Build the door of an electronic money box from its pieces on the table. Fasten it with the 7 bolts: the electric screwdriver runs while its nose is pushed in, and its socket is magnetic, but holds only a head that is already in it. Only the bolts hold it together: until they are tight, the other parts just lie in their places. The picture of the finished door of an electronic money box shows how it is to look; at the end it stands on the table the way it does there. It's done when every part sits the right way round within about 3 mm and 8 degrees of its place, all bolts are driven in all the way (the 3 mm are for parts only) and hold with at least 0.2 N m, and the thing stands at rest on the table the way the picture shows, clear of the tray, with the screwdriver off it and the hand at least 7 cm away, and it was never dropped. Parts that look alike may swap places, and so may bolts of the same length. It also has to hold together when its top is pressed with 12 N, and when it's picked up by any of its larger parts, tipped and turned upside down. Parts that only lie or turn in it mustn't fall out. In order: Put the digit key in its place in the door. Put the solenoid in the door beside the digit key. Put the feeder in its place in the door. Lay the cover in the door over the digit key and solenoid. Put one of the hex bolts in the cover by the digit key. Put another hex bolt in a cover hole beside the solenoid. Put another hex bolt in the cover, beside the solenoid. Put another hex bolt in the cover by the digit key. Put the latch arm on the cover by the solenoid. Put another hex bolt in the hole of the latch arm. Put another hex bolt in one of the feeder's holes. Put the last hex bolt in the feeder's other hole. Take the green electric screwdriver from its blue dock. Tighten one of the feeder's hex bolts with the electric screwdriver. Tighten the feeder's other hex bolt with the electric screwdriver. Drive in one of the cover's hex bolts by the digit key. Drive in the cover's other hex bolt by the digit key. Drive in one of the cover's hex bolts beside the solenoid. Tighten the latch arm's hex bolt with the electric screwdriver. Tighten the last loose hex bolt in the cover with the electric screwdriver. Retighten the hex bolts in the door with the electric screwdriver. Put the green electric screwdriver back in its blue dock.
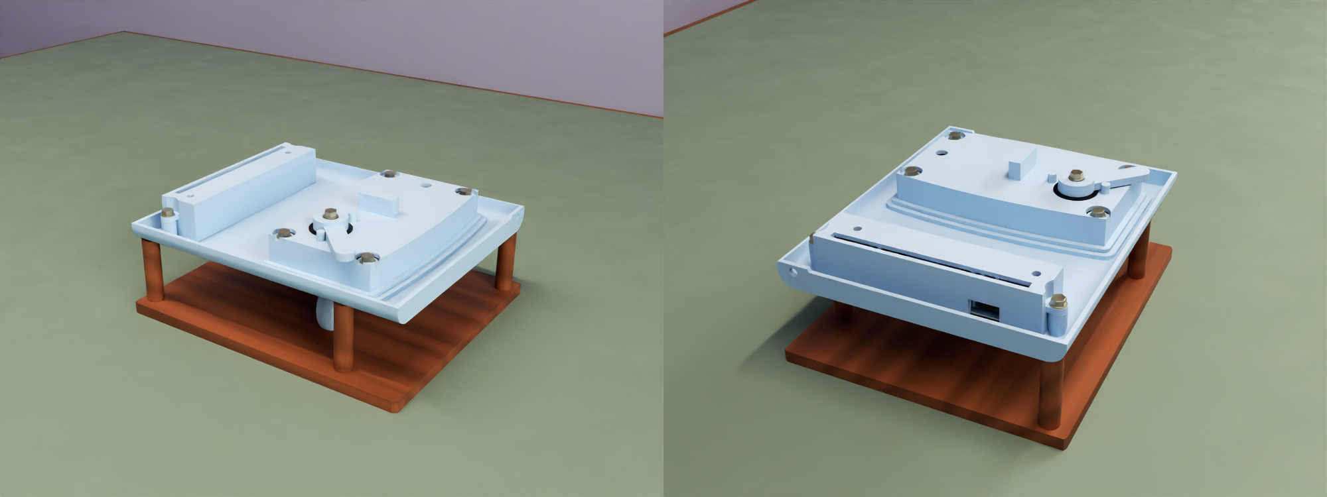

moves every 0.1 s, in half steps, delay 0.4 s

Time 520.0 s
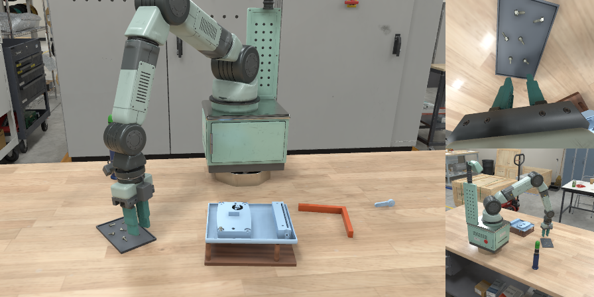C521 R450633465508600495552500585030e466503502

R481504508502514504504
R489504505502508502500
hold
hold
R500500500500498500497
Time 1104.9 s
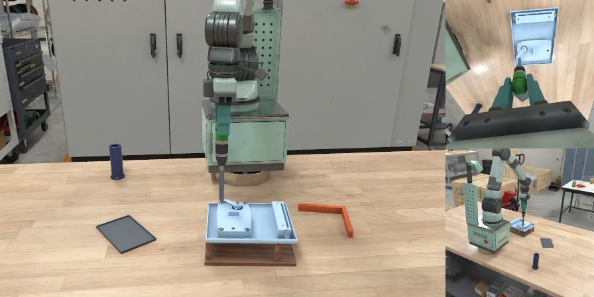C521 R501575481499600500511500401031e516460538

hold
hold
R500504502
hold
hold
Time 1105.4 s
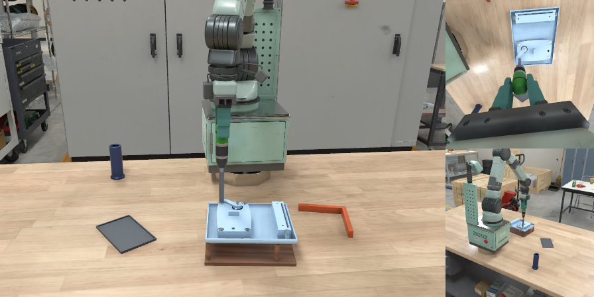C521 R501576481499600500511500401031e517461537

R500506500
hold
hold
R500504502
hold
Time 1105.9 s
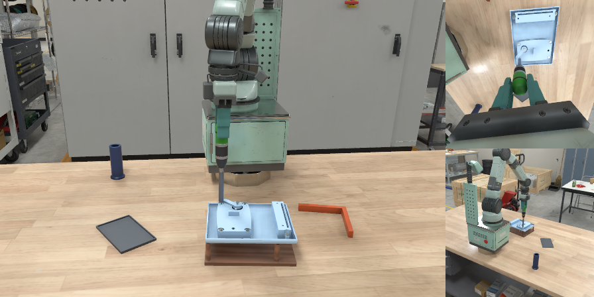C521 R501576481499600500511500401031e517461537

R500504502
R500506500
hold
hold
hold
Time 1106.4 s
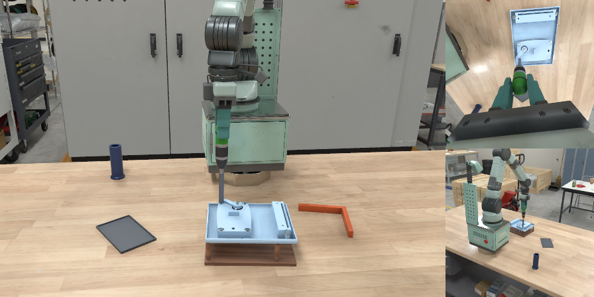C521 R501577481499600500511500401031e517461537

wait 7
R500506502
hold
R500506500
R502506500
hold
R500508502
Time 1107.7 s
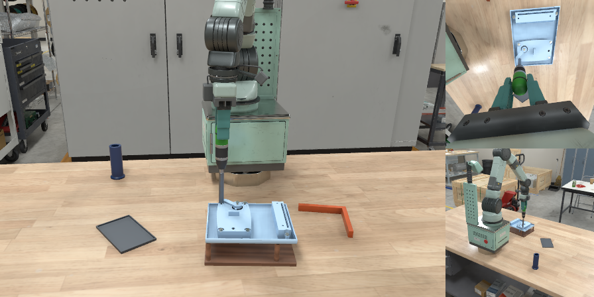C521 R501577481499600500512500401031e517461536

hold
hold
hold
hold
R500508500
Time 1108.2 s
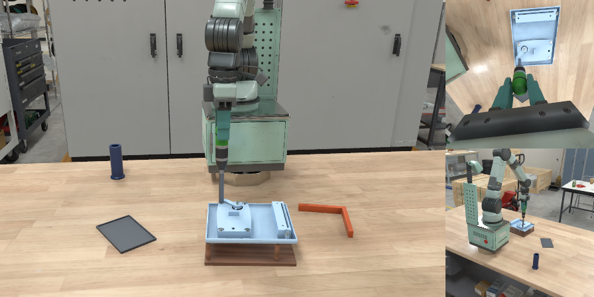C521 R501578481499600500512500401031e517461536

hold
hold
hold
hold
R502508502
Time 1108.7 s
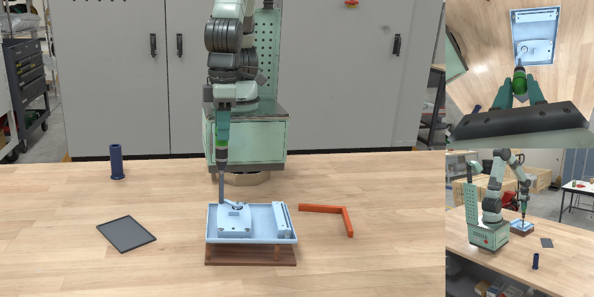C521 R501578481499600500511500401031e517461536

hold
hold
R500506500
hold
hold
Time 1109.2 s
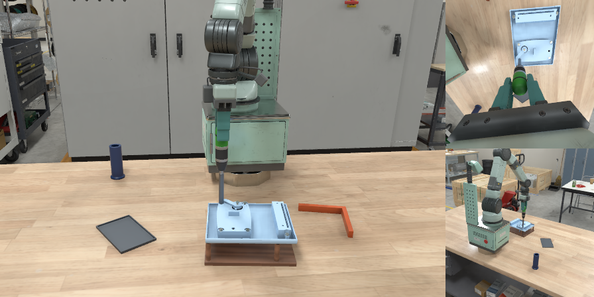C521 R501578481499600500511500401031e517461536

R500508502
hold
hold
hold
hold
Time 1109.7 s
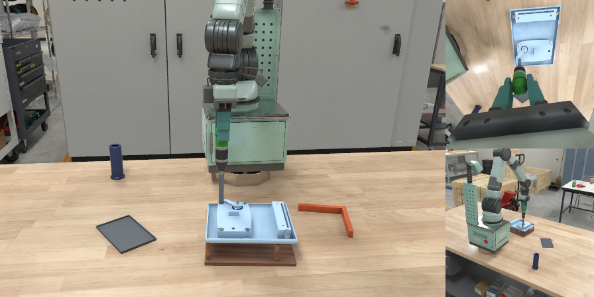C521 R501578481499600500511500401031e517462535

hold
R502508500
hold
hold
hold
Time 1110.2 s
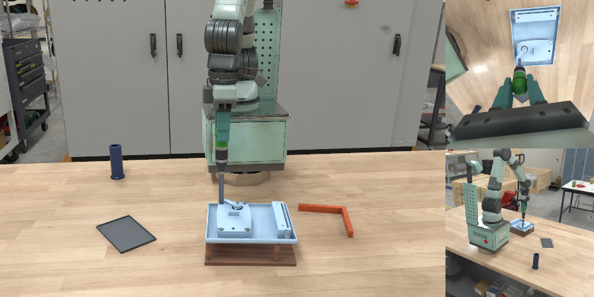C521 R501579481499600500511500401031e517462535

hold
hold
hold
hold
hold
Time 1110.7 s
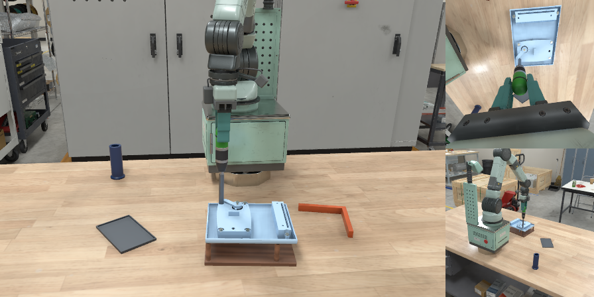C521 R501579481499600500512500401031e517462535

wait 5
R500504502
R500468500
R502426500
R500426500
R500460500
hold
hold
hold
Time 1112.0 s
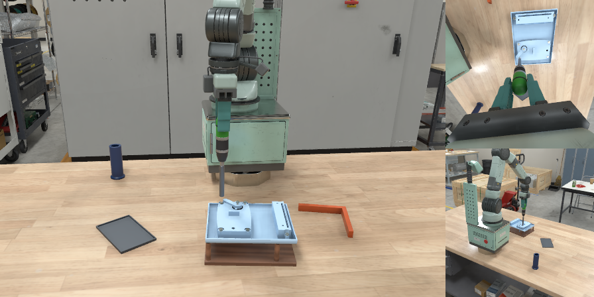C521 R501570481499600500511500401031e516460540

hold
hold
hold
hold
hold
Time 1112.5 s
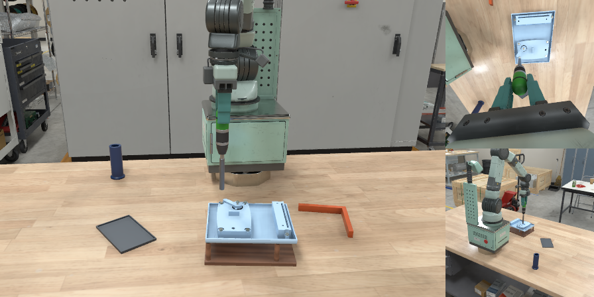C521 R501568481499600500511500401031e515459543

hold
hold
hold
hold
hold
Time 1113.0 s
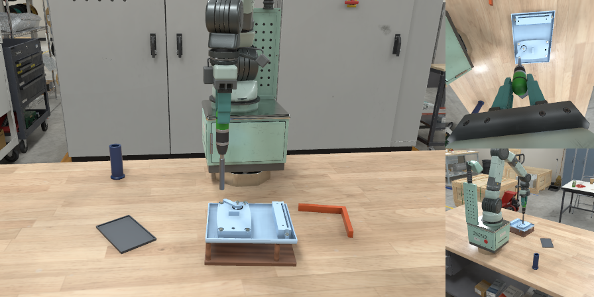C521 R501568481499600500511500401031e515459543

hold
hold
hold
hold
hold
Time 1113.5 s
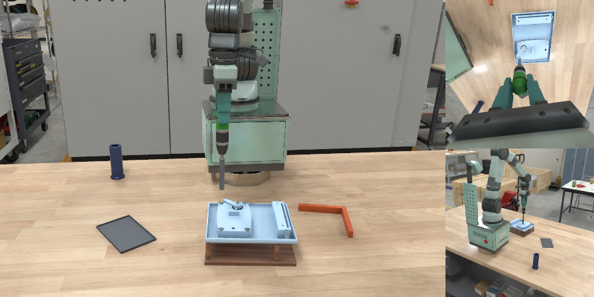C521 R501568481499600500511500401031e515459543

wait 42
R502500498
R506502497
R511504491
R518506486
R524508483
R526508481
R524508483
R517506488
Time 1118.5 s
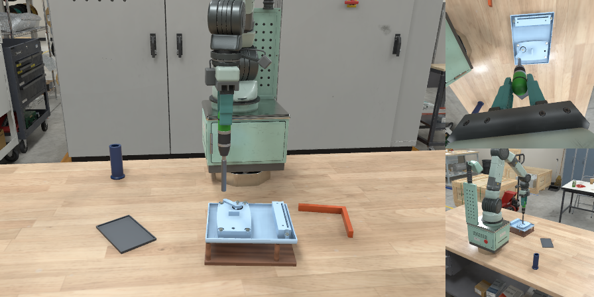C521 R503568479499600500511500401031e516459542

R509504493
R504500496
hold
hold
hold
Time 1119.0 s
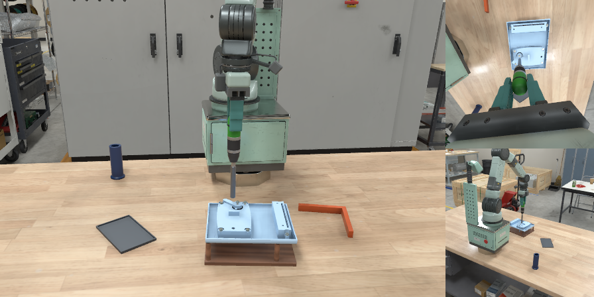C521 R508571475499600500511500401031e518461538

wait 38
R504500500
R508500501
R512500501
R510498501
R508498501
hold
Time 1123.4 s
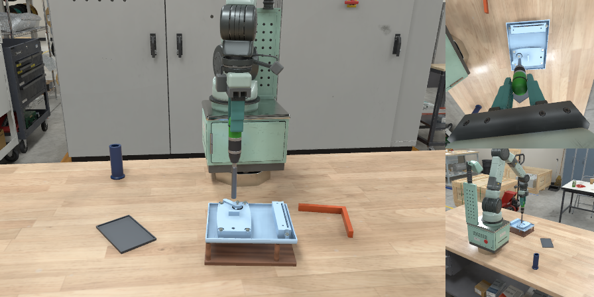C521 R509571475499600500511500401031e519461538

hold
hold
hold
hold
hold
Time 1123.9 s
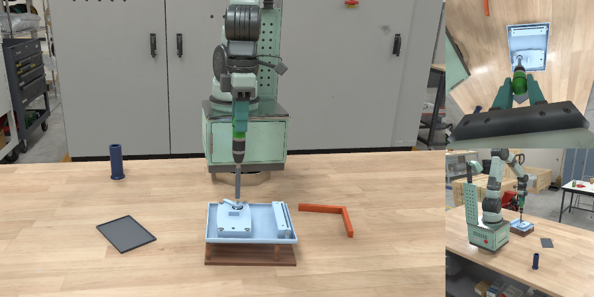C521 R511571475499600500511500401031e519461538

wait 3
R500502502
R502504502
R502506502
R502506500
R500506500
R500506500
R500508500
R500508500
R500506500
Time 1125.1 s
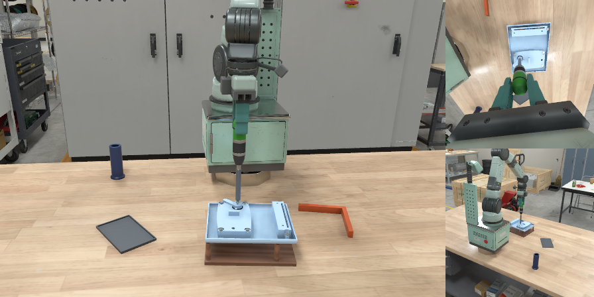C521 R511572476499600500511500401031e520461537

R498504500
R500504502
hold
hold
R500504500
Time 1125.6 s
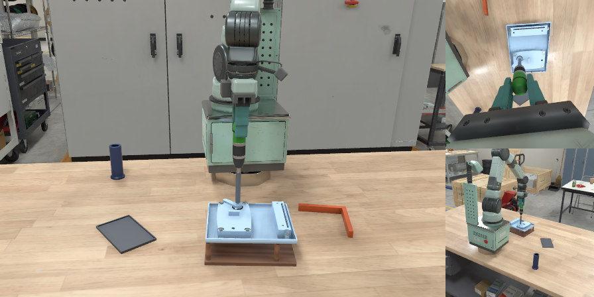C521 R511574476499600500511500401031e520461536

R500506500
hold
hold
hold
hold
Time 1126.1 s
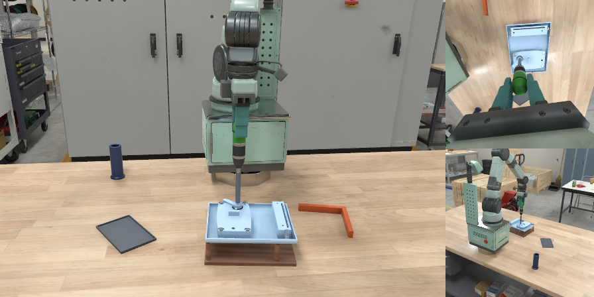C521 R511574476499600500511500401031e520461536

R500506502
hold
hold
hold
hold
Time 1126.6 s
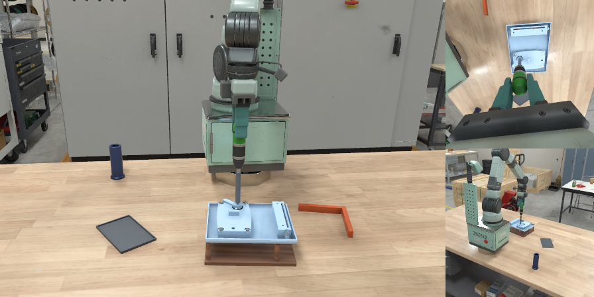C521 R511574476499600500511500401031e520462536

hold
hold
hold
hold
hold
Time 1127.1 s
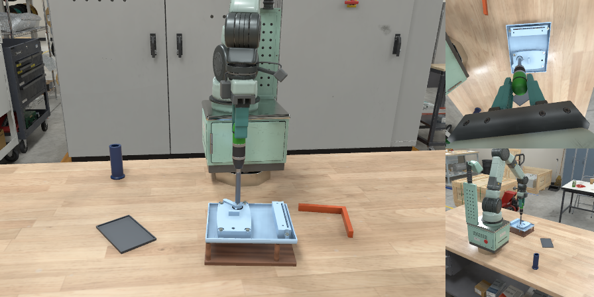C521 R511575476499600500511500401031e520462536

hold
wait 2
R500506502
R500508502
hold
hold
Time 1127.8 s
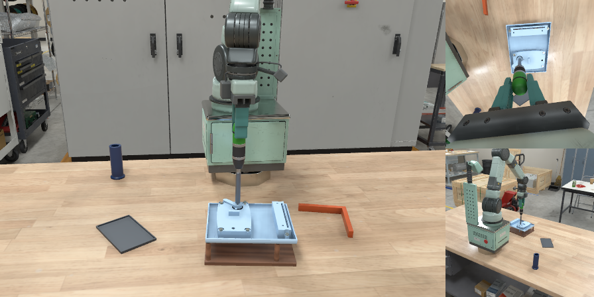C521 R511575476499600500511500401031e520462536

hold
R502508502
hold
hold
R500506502
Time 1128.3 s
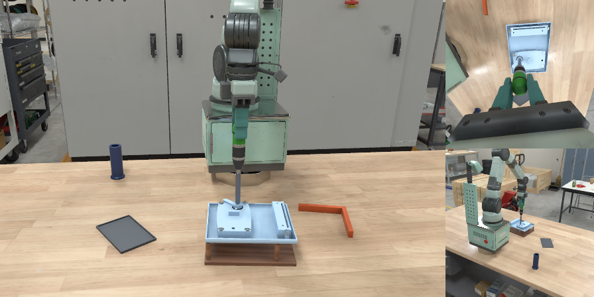C521 R511575476499600500511500401031e520462536

hold
R500508502
hold
hold
hold
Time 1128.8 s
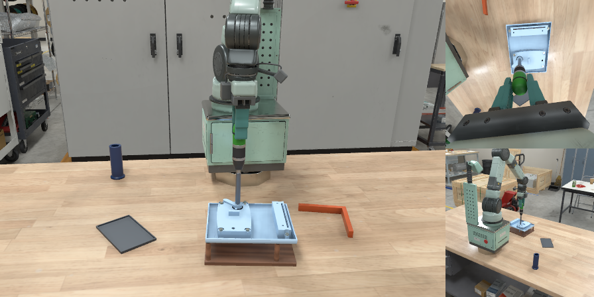C521 R511575476499600500512500401031e520462535

hold
R500508502
hold
hold
hold
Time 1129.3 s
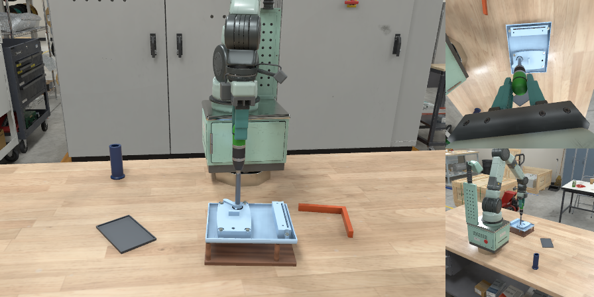C521 R511576476499600500511500401031e520462535

hold
R502508502
hold
hold
hold
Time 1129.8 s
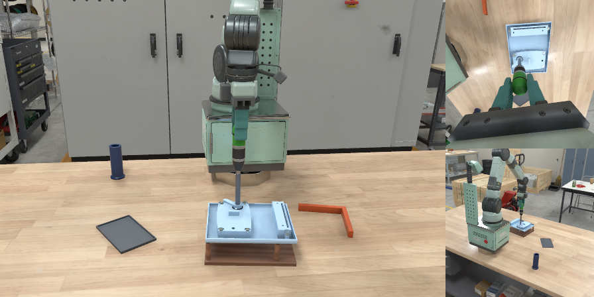C521 R511576476499600500511500401031e520462535

R500508502
hold
hold
hold
hold
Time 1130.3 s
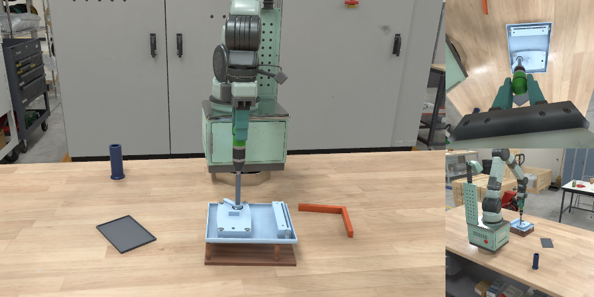C521 R511576476499600500512500401031e520462535

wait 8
R500504502
R500470500
R498430500
R498432500
R498464500
hold
R500498500
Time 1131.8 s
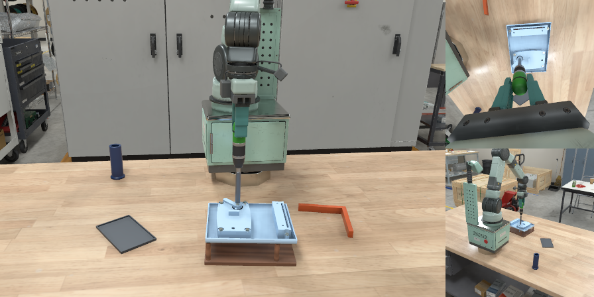C521 R511570476499600500512500401031e519460539

hold
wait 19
R502496502
R504490504
R505488507
R507492509
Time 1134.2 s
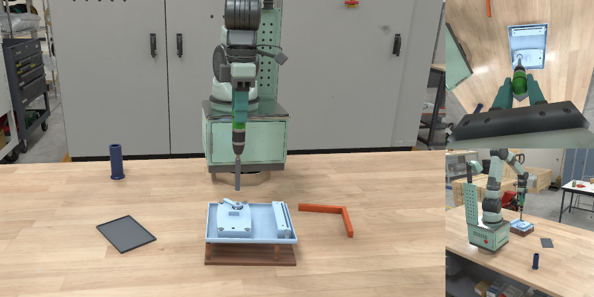C521 R511565476499600500511500401031e518460541

R509502513
R510514517
R508526517
R507534513
R505534509
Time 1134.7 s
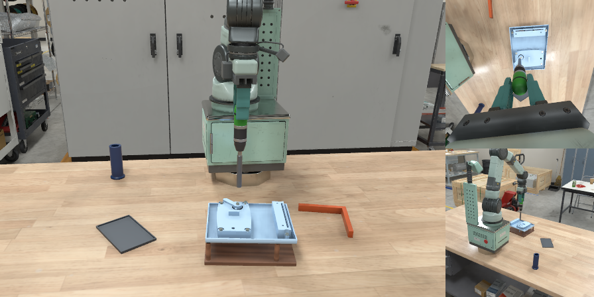C521 R512564478499600500511500401031e518459544

R504528504
R500518502
hold
R500500500
hold
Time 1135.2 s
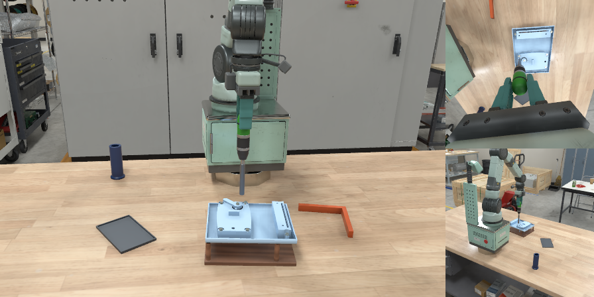C521 R514572480499600500511500401031e519459542

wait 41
R502498500
R506496501
R510496501
R512498501
R510500499
R508498499
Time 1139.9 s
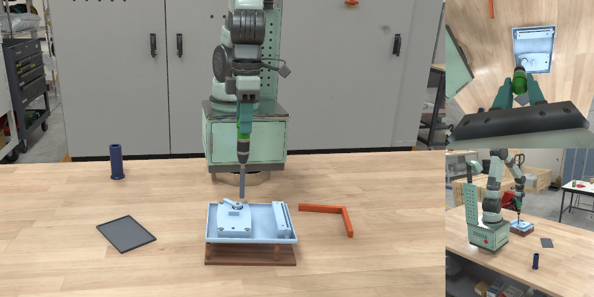C521 R514573481499600500511500401031e519460541

hold
hold
hold
hold
hold
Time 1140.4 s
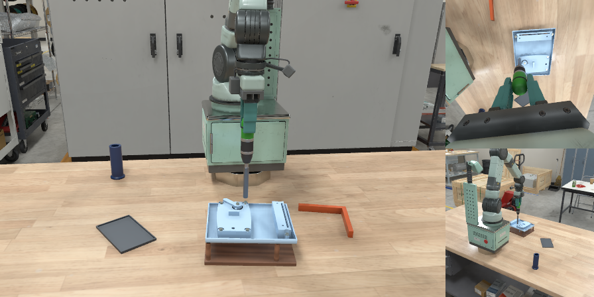C521 R517573481499600500511500401031e520460541

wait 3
R498500500
R498504500
R498506500
R500506500
R500506500
R500508500
R500508500
R500506500
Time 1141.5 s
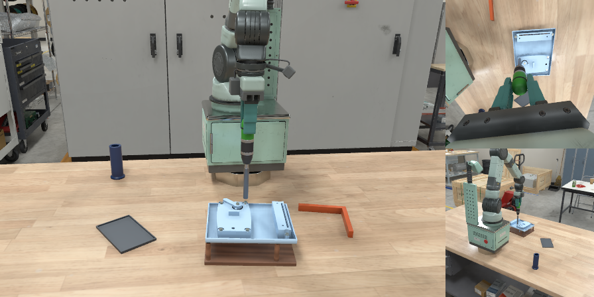C521 R516574481499600500511500401031e520460540

R500506500
R500506502
R500506502
hold
hold
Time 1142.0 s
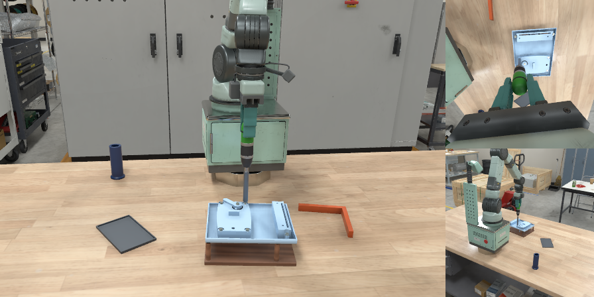C521 R516576481499600500511500401031e521461539

hold
R500506500
hold
hold
hold
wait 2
